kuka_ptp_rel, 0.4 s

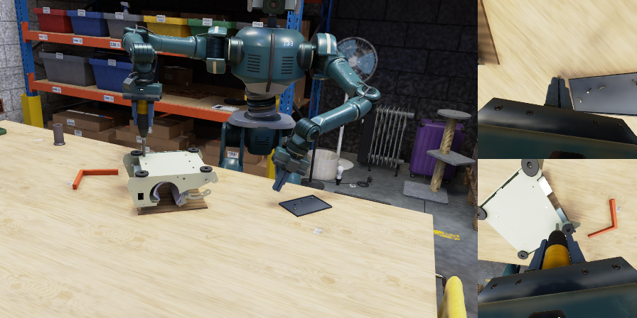R joints 105 66 -107 88 -84 87 22, 477 -413 242, 0 -1 -100, -1 -100 1, 35. L joints 68 21 -88 73 -96 61 -127, 515 22 61, 2 -36 -93, -6 93 -36, 2. Torso joints 419. Base. Camera 1680 -133 579, -94 2 -35, 0 100 6

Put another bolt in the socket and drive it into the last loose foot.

R: PTP_REL {A1 0.01, A2 0.05, A3 0.00, A4 0.10, A5 -0.03, A6 -0.01, A7 0.06}
R: GRIP(0.1)
L: PTP_REL {A1 -6.20, A2 4.30, A3 6.62, A4 6.29, A5 5.25, A6 -9.07, A7 20.08}
L: GRIP(0.1)
